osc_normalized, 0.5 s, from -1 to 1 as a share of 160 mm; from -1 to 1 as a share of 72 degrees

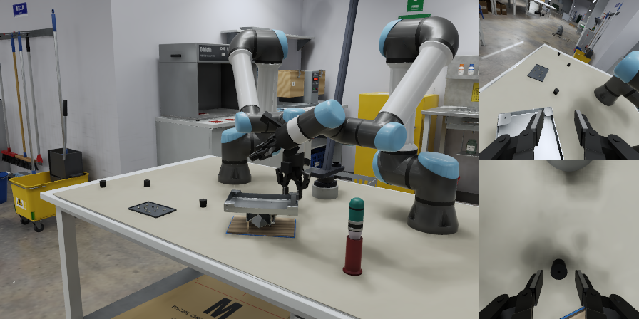R 210 -16 60, -1 0 -100, 0 100 0, 48. L 419 -8 242, 1 -87 -49, -91 -21 35, 46. Camera 1437 778 503, -74 -63 -22, -65 76 0

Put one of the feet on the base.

[0.000, 0.000, 0.000, 0.000, 0.000, 0.000, -0.12, 0.059, -0.007, 0.059, -0.072, -0.228, -0.115, -0.08]
